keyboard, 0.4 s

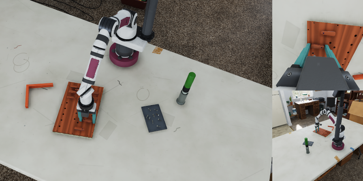R -104 1227 667, 0 100 0, -99 0 12, 53. Camera 1255, 9 82 57, 99 -11 0

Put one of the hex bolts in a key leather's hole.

> d1 r10
